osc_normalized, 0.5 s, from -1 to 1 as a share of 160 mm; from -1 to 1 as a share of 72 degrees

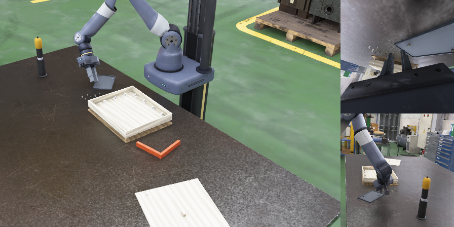R 460 -132 43, 17 65 -74, -90 -20 -38, 20. Base. Camera 1512 1478 1062, -60 -60 -54, -73 68 5

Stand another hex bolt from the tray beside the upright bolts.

[-0.125, -0.077, -0.029, 0.219, 0.241, -0.285, 0.63, 0.000, 0.000, 0.000]
